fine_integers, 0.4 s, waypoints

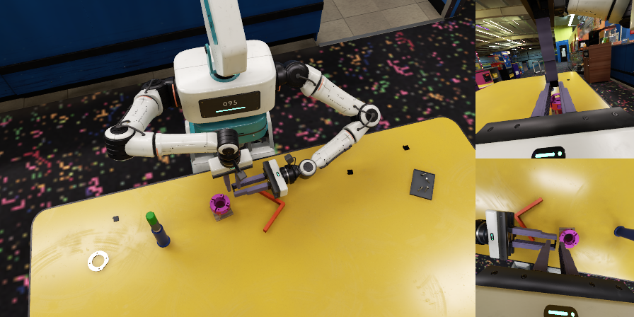R 364 -33 166, 0 0 -100, 13 -99 0, 22. L 362 -25 131, 13 -99 0, -99 -13 0, 20. Base. Camera 1045 -69 1379, -54 5 -84, 16 99 -5
36376,-3319,16579,-31305,-2091,56,2200,36218,-2506,13072,13079,-11480,13086,2045,0,0,0

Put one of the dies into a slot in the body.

36347,-3250,15761,-31289,-2215,38,2200,36219,-2502,13077,13072,-11478,13090,1732,4,14,-2
